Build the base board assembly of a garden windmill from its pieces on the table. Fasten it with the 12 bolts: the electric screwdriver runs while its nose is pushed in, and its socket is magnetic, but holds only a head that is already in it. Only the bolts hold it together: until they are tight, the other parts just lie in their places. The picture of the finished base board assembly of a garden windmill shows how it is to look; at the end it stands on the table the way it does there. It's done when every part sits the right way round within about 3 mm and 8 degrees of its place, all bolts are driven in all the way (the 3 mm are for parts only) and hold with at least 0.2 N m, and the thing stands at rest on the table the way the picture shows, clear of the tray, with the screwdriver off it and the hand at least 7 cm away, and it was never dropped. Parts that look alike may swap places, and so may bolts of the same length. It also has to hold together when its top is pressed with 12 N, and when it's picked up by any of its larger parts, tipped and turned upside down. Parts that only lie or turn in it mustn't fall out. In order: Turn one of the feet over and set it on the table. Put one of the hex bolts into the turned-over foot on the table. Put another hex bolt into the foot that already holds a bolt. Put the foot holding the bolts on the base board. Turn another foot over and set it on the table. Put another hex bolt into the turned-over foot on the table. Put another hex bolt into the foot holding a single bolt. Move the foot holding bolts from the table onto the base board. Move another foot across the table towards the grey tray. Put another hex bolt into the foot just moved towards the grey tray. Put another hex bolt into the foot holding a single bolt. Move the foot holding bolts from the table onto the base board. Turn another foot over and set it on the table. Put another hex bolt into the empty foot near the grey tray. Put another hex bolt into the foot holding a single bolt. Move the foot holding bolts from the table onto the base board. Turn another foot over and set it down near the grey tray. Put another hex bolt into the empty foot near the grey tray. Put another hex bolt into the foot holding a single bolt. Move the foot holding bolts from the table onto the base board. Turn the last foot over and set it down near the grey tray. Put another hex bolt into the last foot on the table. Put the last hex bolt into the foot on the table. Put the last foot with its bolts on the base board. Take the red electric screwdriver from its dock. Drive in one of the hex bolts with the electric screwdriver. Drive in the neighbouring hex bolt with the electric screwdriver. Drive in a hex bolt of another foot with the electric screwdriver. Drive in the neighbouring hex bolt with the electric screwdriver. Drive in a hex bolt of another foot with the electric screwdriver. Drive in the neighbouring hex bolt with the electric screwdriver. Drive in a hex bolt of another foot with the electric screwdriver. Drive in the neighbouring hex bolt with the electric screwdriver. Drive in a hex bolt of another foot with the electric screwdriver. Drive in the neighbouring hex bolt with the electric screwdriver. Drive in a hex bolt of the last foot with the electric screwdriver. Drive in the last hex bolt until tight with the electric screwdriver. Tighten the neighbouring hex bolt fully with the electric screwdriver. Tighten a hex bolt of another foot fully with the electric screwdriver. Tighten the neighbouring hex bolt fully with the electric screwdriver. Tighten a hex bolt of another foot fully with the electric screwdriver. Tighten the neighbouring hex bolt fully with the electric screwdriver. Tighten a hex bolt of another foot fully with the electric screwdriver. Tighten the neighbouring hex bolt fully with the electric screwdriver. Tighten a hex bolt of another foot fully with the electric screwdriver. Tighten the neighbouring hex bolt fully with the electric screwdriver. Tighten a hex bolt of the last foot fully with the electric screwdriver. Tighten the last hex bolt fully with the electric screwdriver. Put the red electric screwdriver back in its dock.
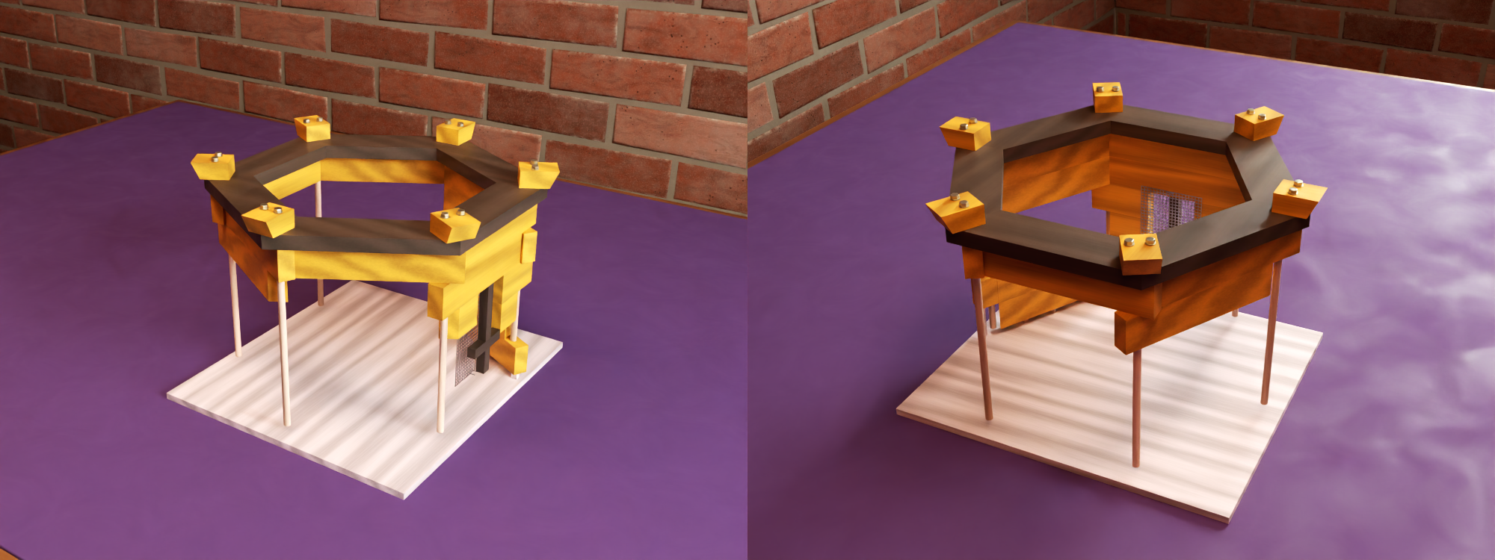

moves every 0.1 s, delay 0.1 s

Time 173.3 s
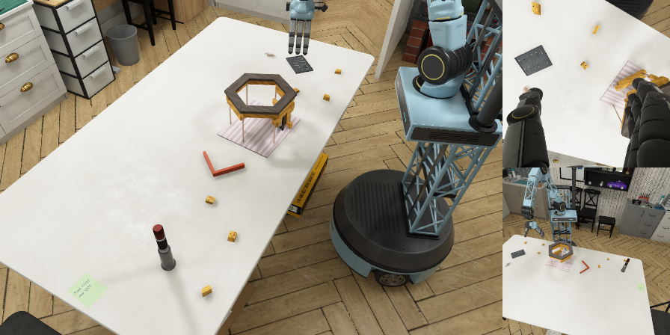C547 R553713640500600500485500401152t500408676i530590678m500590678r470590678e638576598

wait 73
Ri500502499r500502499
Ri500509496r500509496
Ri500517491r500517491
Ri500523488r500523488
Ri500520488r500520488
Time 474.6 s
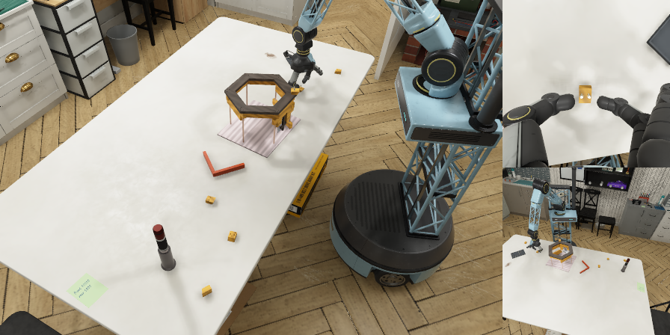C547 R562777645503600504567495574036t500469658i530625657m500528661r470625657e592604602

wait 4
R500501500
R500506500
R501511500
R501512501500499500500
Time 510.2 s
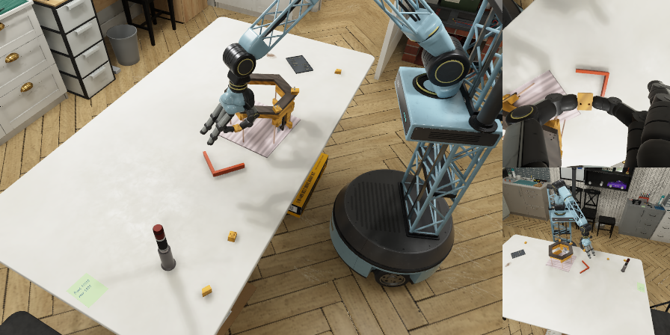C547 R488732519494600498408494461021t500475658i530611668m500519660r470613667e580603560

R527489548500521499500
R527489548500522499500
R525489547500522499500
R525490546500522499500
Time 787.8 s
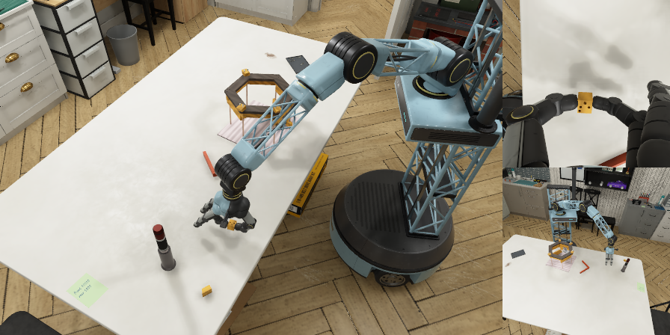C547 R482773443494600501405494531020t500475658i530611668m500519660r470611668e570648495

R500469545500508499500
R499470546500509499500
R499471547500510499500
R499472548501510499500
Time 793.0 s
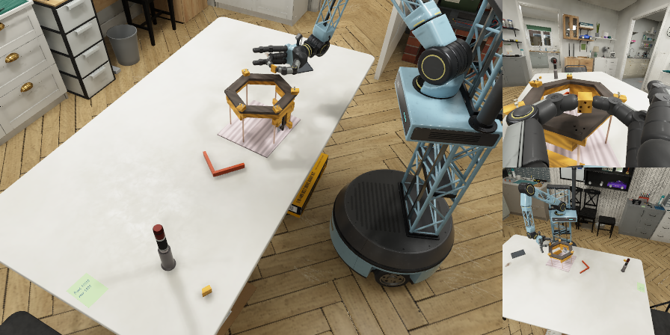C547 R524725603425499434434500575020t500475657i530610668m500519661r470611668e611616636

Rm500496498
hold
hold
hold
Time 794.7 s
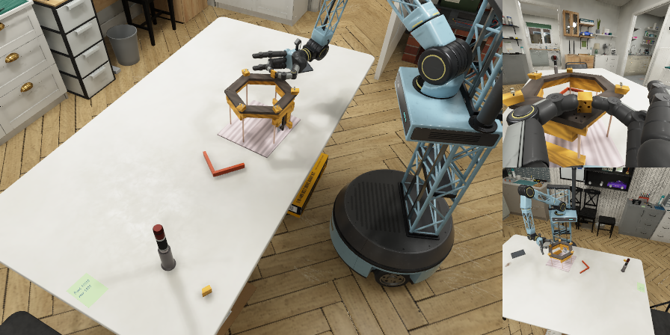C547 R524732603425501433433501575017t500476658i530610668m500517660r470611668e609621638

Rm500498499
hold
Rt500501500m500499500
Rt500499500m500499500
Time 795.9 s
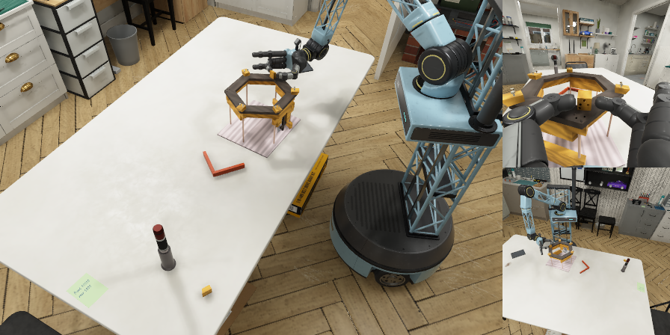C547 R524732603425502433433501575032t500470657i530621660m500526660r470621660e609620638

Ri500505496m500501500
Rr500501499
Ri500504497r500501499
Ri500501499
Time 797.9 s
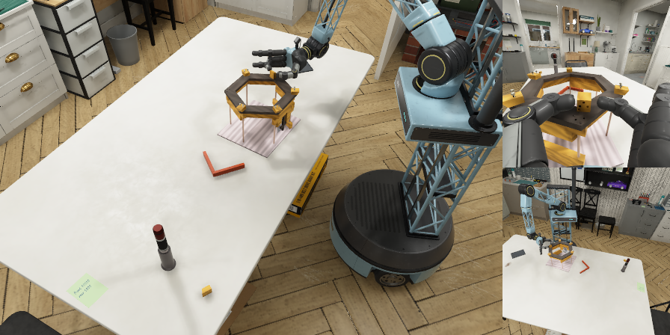C547 R524730603426508434433500575035t500469657i530622659m500528660r470625657e611613633

R500486499518500482500e530448467
R500486500519500481500e530450461
R499487499520500480500
R499487498520500480500
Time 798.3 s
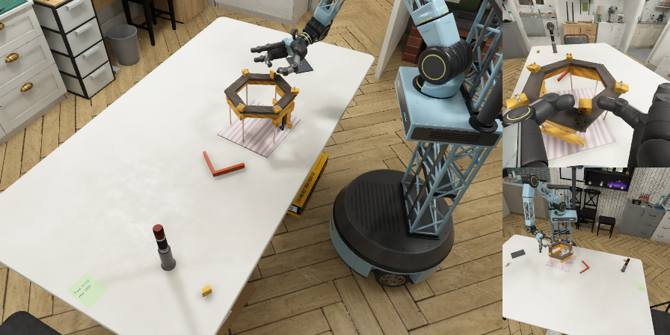C547 R524726603430537438434500575036t500469657i530622659m500528660r470625657e620597622

R498487498520501481500
R498489499518501482500
R498491499516500484500
R498493498515500485500
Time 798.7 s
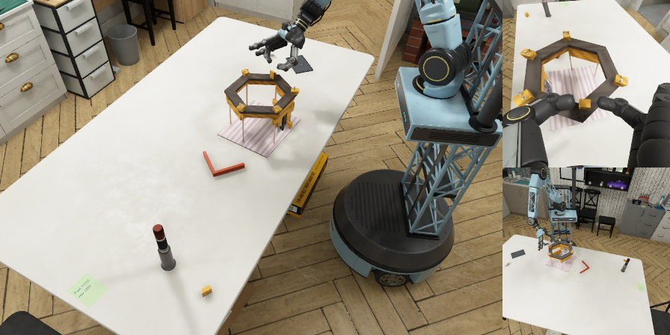C547 R524722603444568453434499575036t500469657i530622659m500528660r470625657e623583600

R499495499514500487500
R498498498513501488500
R498503498512501488500
R498504498511500488500
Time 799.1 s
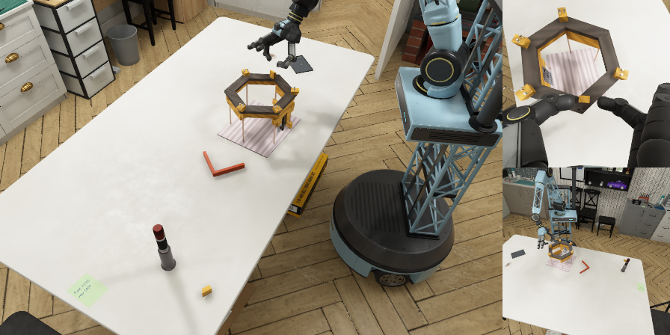C547 R524720603460587470435496576036t500469657i530622659m500528660r470625657e622578583

R498505498511500487500
R499506497512501487500
R498506497513501487500
R498507497513500487500e480506475
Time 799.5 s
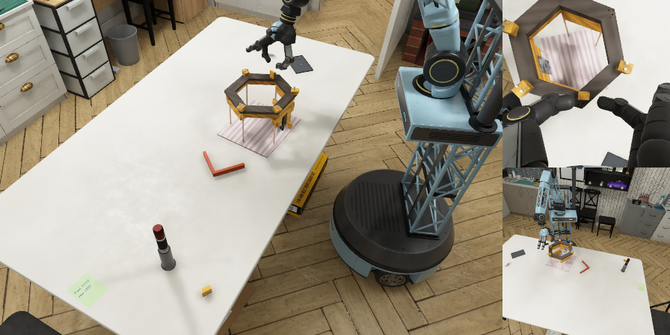C547 R524722603476596484435496576036t500469657i530622659m500528660r470625657e616578573

R498509498513500486500
R499511499513501486500
R499509498510501489500
hold
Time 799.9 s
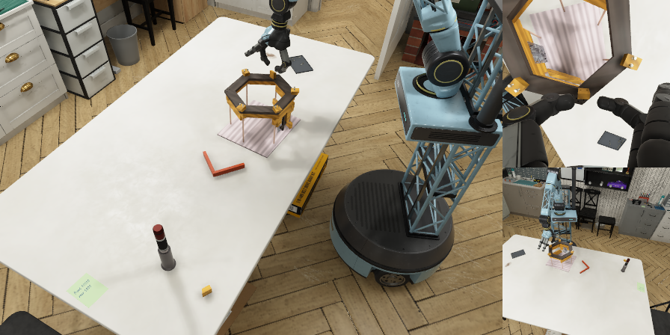C547 R523725602491600499435495576036t500469657i530622659m500528660r470625657e609581565

R502502501502500498500
hold
hold
hold
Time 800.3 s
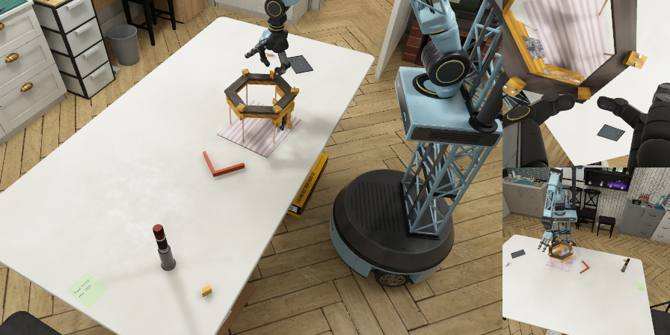C547 R523726602496600504435495576036t500469657i530622659m500528660r470625657e606582562

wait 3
R500500500
hold
R500503500
R500508500
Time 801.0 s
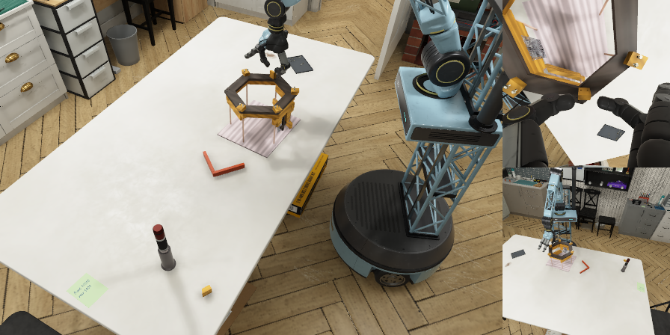C547 R523726602496600504435495576036t500469657i530622659m500528660r470625657e606582562

R501511500
R501510500
R501508500
R500507500
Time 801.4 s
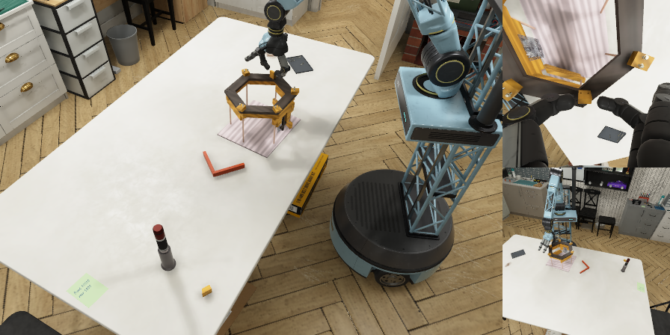C547 R523730602496600504435495576036t500469657i530622659m500528660r470625657e604584563

R500506500
R500504500
R500503500
R500503499
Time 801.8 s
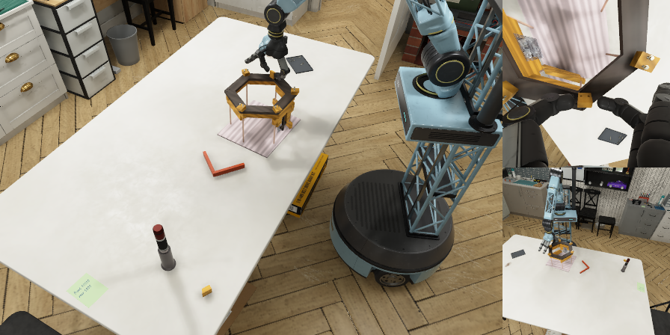C547 R523733602496600504435495576036t500469657i530622659m500528660r470625657e602585563

hold
hold
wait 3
Rt500503500i500502498m500498500
Rt500506500m500495500
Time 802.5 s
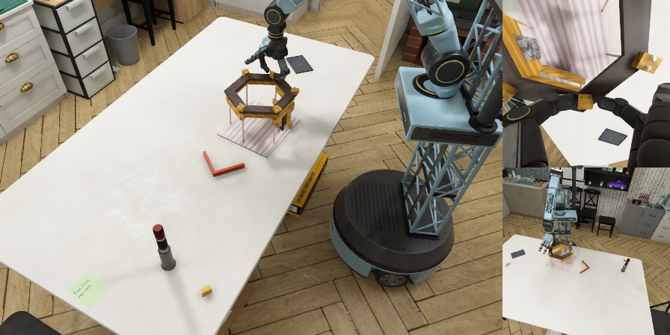C547 R523733602496600504435495576036t500469657i530622659m500528660r470625657e602585563

hold
Ri500503497m500495500
Rt500502500m500495500
Rt500502500m500495500
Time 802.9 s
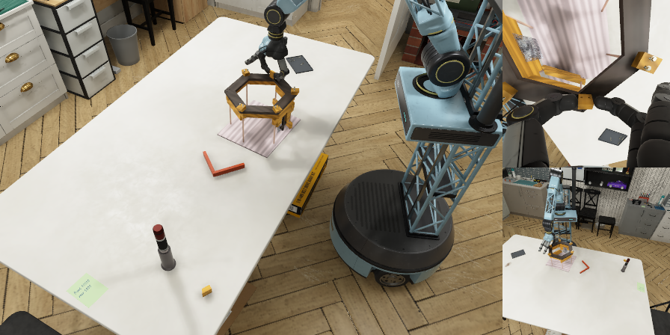C547 R523733602496600504435495576025t500474658i530621660m500523660r470625657e602585563

Rt500503500m500495500
Rt500504500m500495500
Rt500504500m500495500
Rt500501499i500503497m500497499r500498501
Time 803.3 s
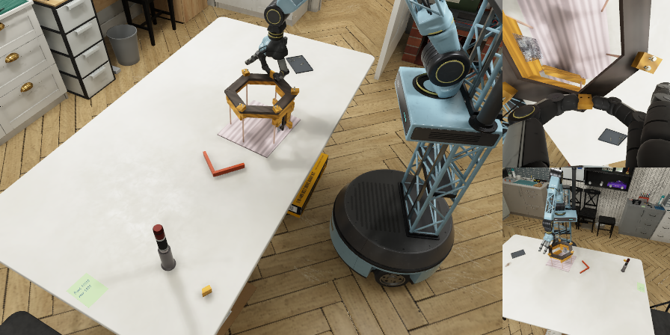C547 R523733602496600504435495576017t500477658i530621660m500518660r470625657e602585563

Rt500501499i500500499m500497498r500495504
Rt500502499i500499501r500493506
Ri500499501m500497499r500494505
Ri500499500r500493505
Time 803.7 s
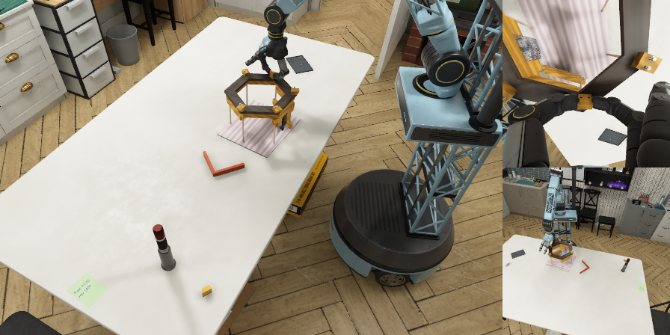C547 R523733602496600504435495576017t500477658i530617663m500517660r470619661e602585563

Rr500494505
Rm500496498r500495504
Ri500495504
R501496500r500499500
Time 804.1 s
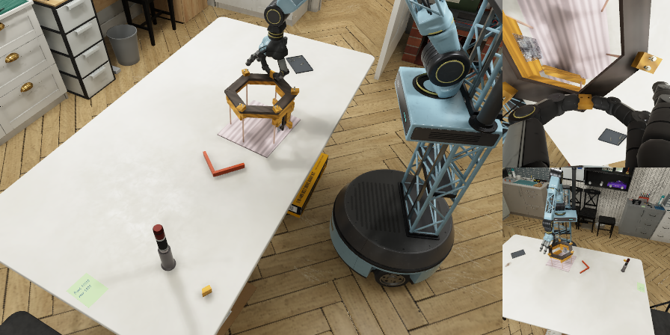C547 R523733602496600504435495576016t500478658i530616664m500517660r470613667e602585563

R501490500499500501500i500495504m500496499
R501485500496500504500i500498501r500499500
R501483501491499509500i500500499
R502484503488499512500i500500499
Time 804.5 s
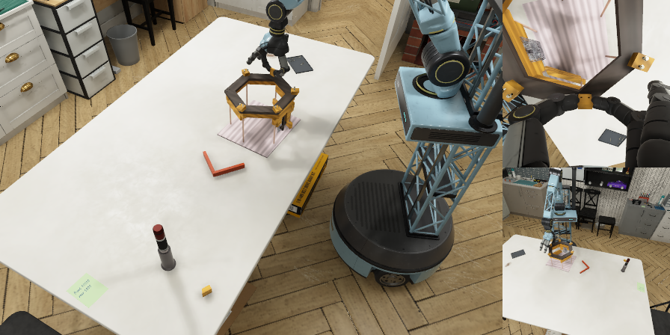C547 R523729602492600500435495576016t500477658i530611668m500517660r470611667e605583564

R502485504488499513500i500499500
R501487502488499513500e523492525
R500488501488499512500i500500501
R501490502488500512500
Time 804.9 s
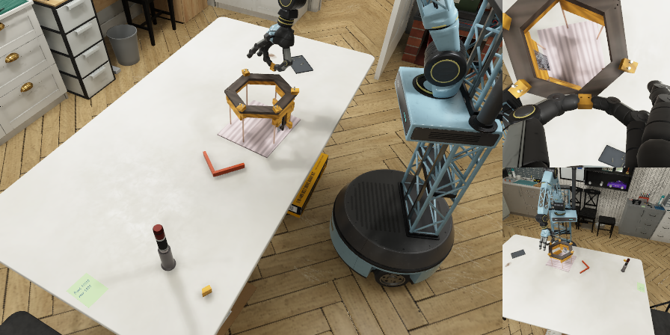C547 R524723602475595484434495575016t500477658i530610667m500516660r470610667e616578574

R501491502488500512500
R502492502488499512500
R501492502488499512500
R502492503487500513500i500501499
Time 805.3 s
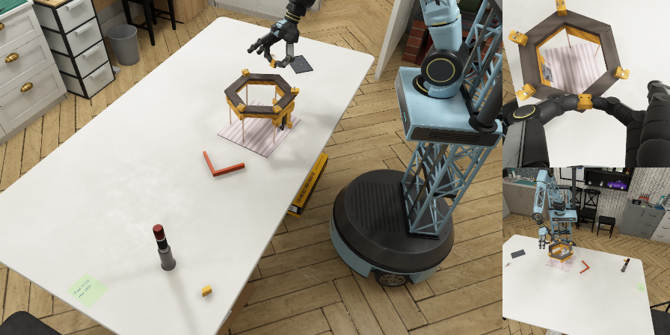C547 R524719602460587469434496575015t500477658i530611668m500516660r470610667e623577584

R502491503486500513500
R503490503485499514500i500500499
R502490503484499516500t500503499i500499500
R502497503482499519500
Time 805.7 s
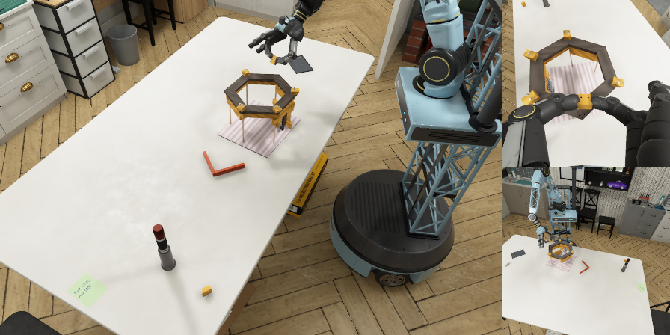C547 R524715603446570454434498575015t500478658i530611668m500516660r470610667e627579595

R501509503480499520500m500497499e490529553
R501517503480500520500e478538552
R501519503481500520500e470543545
R501519502482500519500e470547544
